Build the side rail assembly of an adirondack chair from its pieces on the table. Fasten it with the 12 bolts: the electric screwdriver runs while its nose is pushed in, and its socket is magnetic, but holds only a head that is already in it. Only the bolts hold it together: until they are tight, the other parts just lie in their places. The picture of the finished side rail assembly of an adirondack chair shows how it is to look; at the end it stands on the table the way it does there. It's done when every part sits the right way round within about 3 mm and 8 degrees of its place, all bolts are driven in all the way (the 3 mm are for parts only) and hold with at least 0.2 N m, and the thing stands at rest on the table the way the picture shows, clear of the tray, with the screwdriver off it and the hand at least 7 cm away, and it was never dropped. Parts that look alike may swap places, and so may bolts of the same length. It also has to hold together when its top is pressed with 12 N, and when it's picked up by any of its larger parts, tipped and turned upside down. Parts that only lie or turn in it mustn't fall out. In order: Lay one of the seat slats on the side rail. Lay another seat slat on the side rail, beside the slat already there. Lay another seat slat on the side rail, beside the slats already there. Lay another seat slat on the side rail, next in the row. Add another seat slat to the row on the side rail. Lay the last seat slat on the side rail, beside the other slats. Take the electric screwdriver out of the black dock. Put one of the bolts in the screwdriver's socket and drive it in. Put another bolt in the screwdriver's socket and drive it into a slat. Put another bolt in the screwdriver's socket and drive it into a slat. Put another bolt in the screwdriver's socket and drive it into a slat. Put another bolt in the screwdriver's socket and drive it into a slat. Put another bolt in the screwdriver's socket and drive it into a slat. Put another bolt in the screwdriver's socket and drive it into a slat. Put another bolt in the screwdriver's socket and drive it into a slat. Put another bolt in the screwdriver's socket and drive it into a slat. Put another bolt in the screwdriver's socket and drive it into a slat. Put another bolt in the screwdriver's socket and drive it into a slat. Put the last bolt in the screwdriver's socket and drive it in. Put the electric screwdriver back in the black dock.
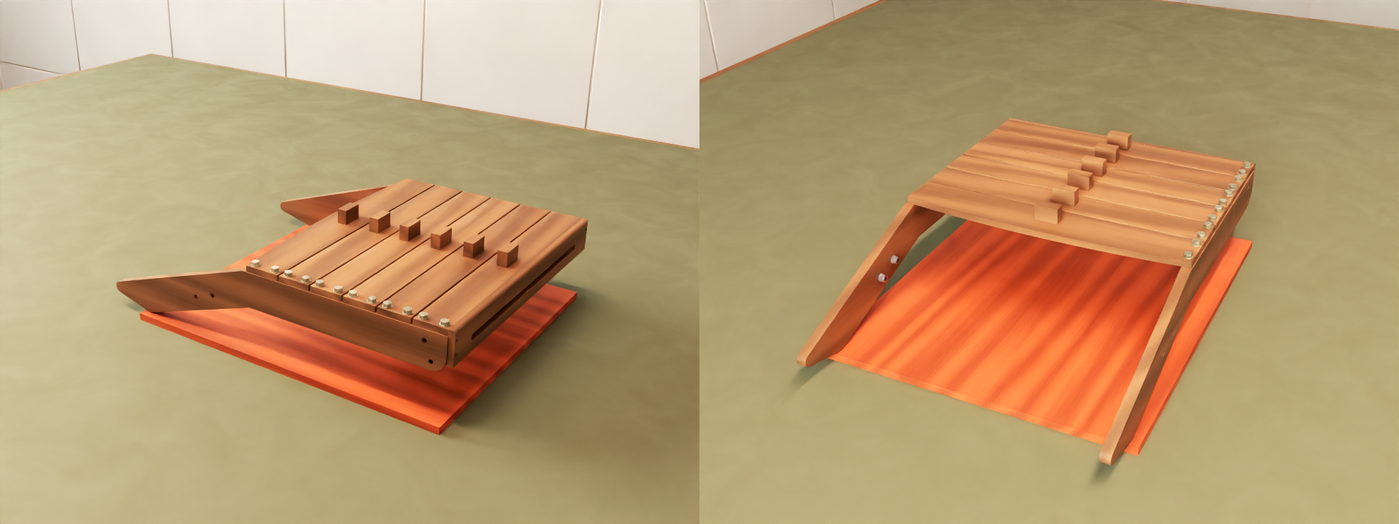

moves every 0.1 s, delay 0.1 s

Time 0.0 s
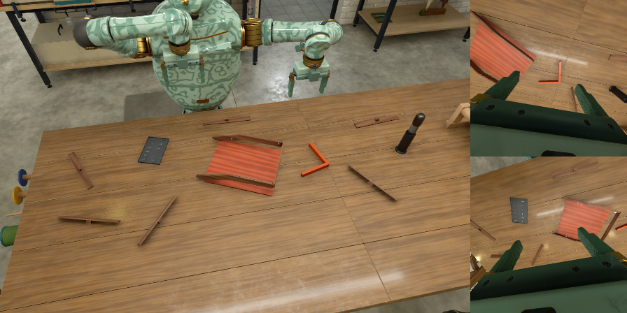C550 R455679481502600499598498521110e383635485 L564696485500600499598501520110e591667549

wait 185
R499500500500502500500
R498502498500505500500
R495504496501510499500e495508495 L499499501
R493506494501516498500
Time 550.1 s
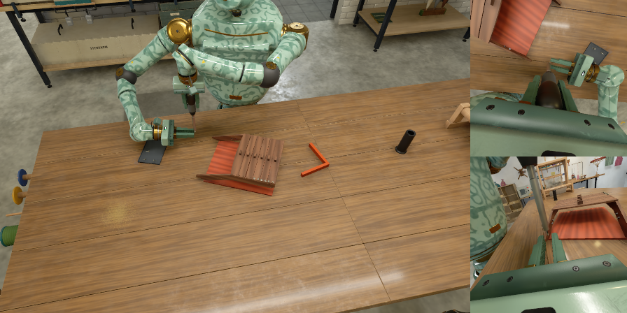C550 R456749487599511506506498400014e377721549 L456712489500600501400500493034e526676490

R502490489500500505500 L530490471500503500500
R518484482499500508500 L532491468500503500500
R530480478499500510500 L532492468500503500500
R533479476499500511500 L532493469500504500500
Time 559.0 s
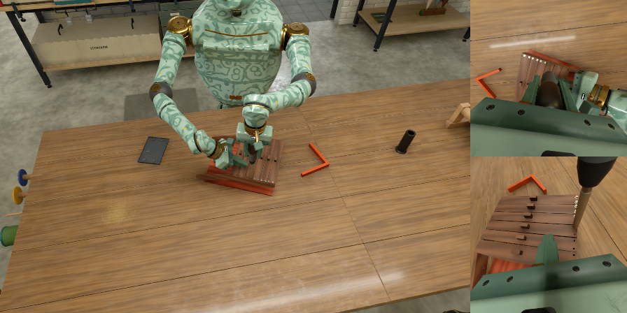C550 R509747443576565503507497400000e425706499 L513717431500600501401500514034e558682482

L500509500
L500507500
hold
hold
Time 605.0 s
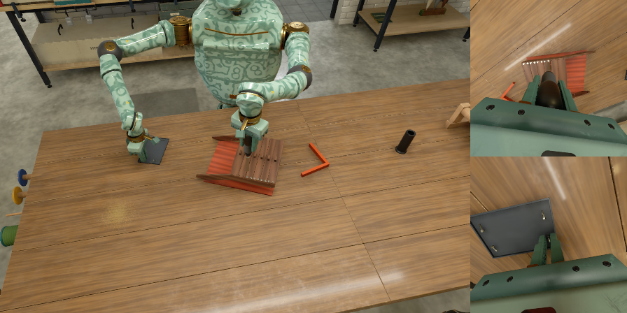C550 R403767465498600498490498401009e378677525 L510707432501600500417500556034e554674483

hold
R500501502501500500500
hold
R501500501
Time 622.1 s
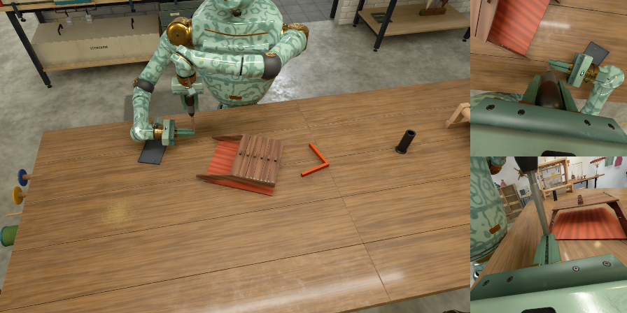C550 R456749488599510505506498400002e391740556 L454714490500600501400500493034e527667491

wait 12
R500499501500500500514
R500499501500500500512
hold
R501500500
R499500500 L501497501
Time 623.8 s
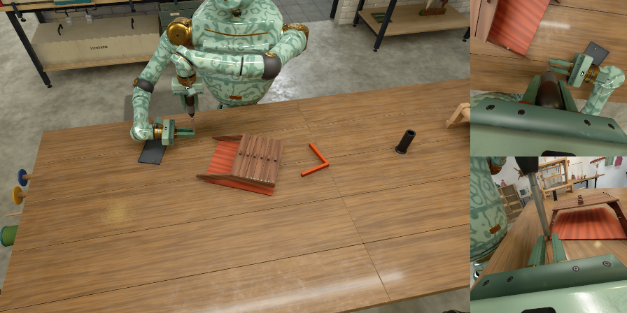C550 R456749488599510505506498400014e391740556 L454714490500600501400500493034e527668491

R490498500 L506491500
R481496498 L512484496
R484491489500500503500 L520484485
R492484479499500507500 L527488472
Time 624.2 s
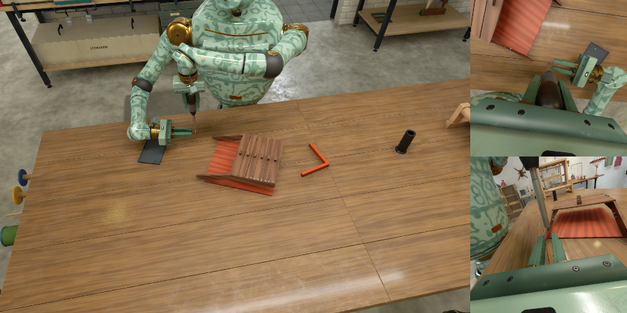C550 R452748487599510505505498400014e389738556 L457711489500600501400500493034e529665490

R504479470499500509500 L531492464
R514477466499500510500 L532494464
R522478465499500511500 L531494465
R526482465499500512497 L531494466
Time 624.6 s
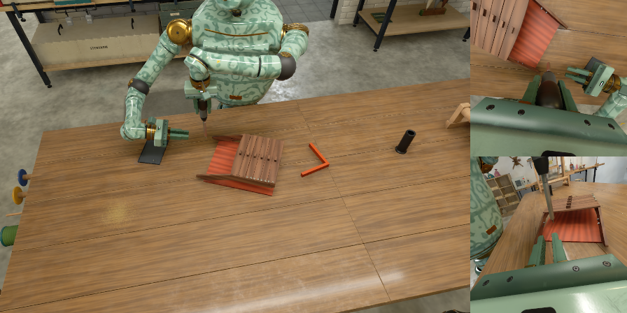C550 R453740475597523506506498400014e389733543 L470707475500600501400500493034e540665486

R530489466499501512508 L531496466
R534495468499501512497 L531498467
R536500470498501512500e528489465 L531499468
R537503470498501512500 L532499467
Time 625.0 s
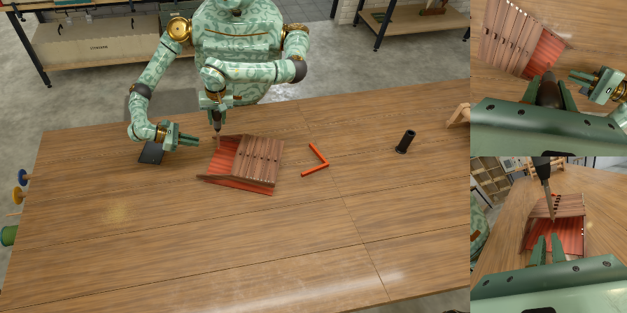C550 R466735460592539506507498400008e397726525 L483706459500600501400500493034e549667484

R538505470499501511497 L532499467
R538506469499501511500 L532499467
R537507469498500512500 L530500469
R535507471498500511500 L528502473
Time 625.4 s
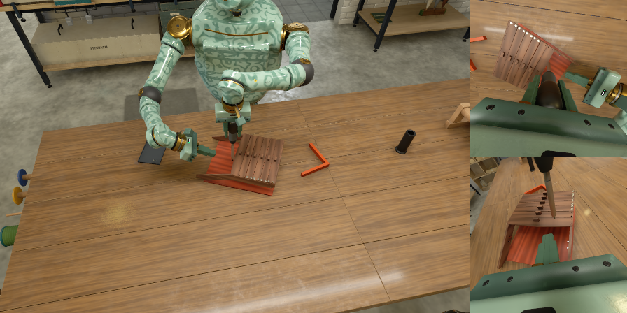C550 R482737446584554505507498400000e411719510 L497706444500600502400500493034e555669483

R531510479498501508500 L519507483
R528513487499501506500 L508512492
R523515495 L501509498
R518514500
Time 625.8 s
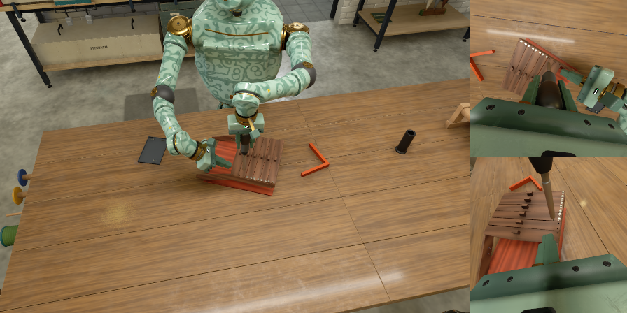C550 R496741436576565504508498400000e428710501 L506710435500600501400500493034e556672483

R510509502 L500498501
hold
hold
hold
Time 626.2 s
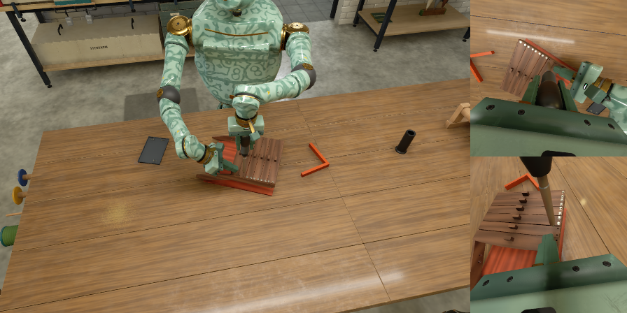C550 R500745436576565504507498400000e432711501 L506711435500600501400500493034e557673483

hold
hold
hold
hold
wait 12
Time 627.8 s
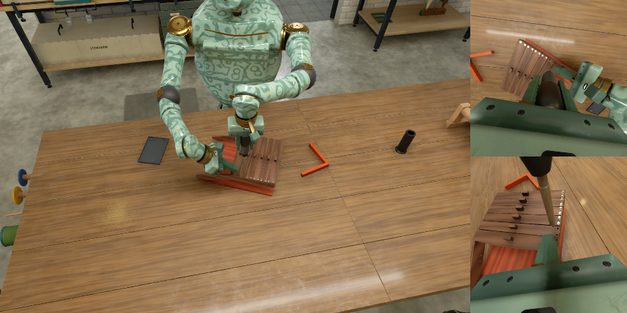C550 R500745436576565504507498400000e432711501 L506711435500600501400500493034e557673483

R500501501 L500500498
R499503502 L499502494
R499504502 L499504494
R499503501 L499504497
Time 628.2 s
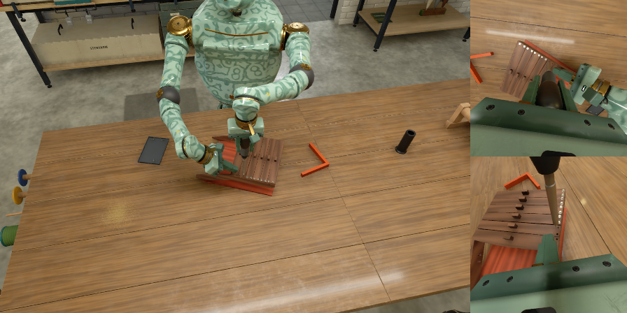C550 R500746436576565504507497400000e432712501 L506712433500600501400500493034e555673483

R500502501 L500502500
R500501501 L501501501
L501500500
hold
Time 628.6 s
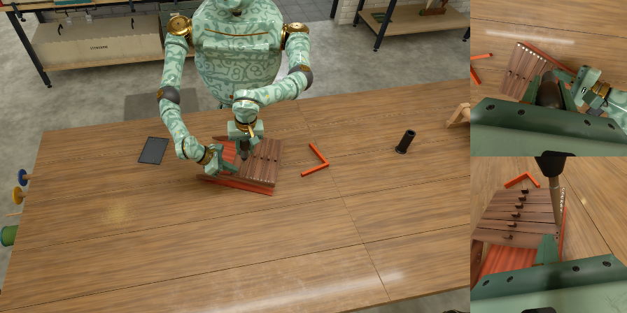C550 R500747436576565504507497400000e432712501 L506714433500600501400500493034e554674483

L501499500
L501499501
L501499502
L500498502
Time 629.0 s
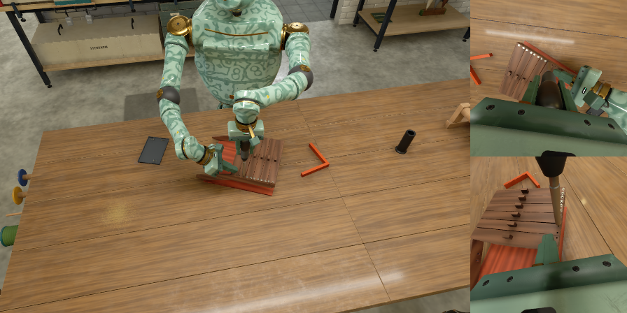C550 R500747436576565504507497400000e431712501 L506714433500600501400500493034e554675483

L499498502
L498498501
L498499500
L499499499
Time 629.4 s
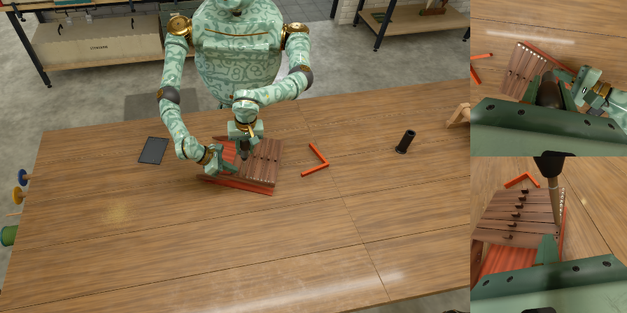C550 R500747436576565504507497400000e432712501 L506714433501600501400501493034e555674483

L500499499
L501500499
L502500500
L502500502
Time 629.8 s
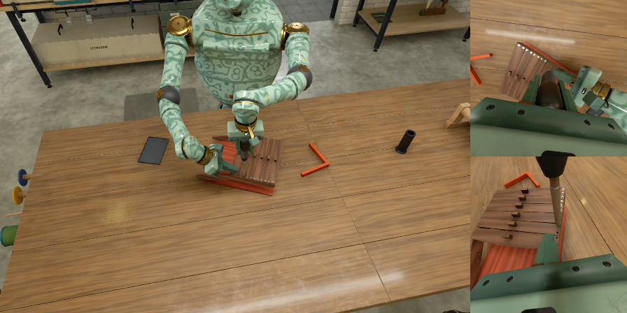C550 R500747436576565504507497400000e431712501 L506714433500600501400500493034e554674483

hold
hold
hold
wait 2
L501499501
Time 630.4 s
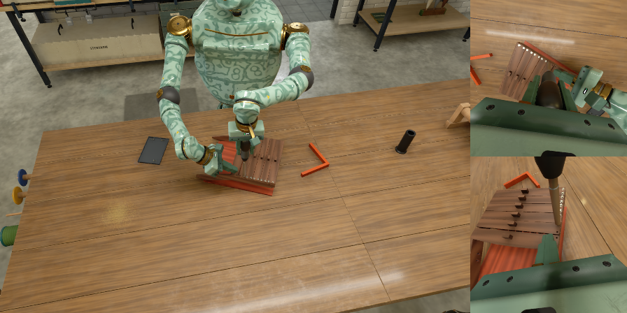C550 R500747436576565504507497400000e431712501 L506714433500600501400500493034e555675483

L501501501
L500502500
L500501500
L500500501
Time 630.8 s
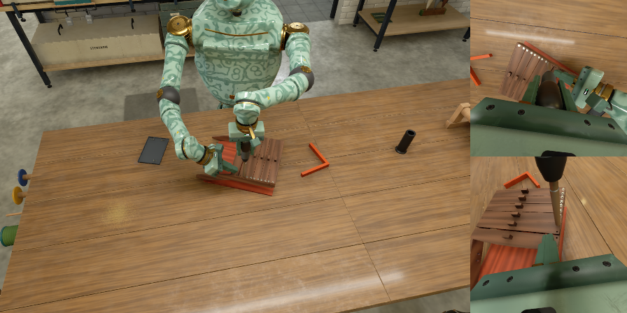C550 R500747436576565504507497400000e431712501 L506715433500600501400500493034e555675483

L500500502
hold
L499500501
L498500500
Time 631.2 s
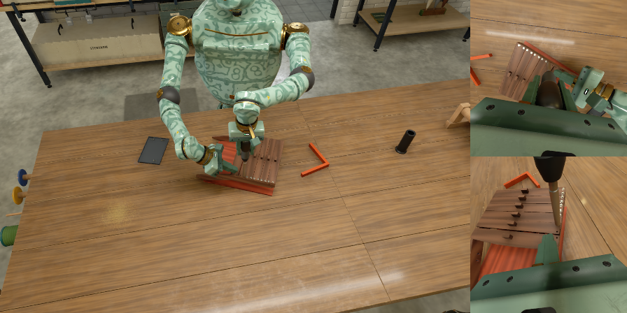C550 R500747436576565504507497400000e431712501 L506715433500600501400500493034e556676483

L499500499
L500500498
L502500499
hold
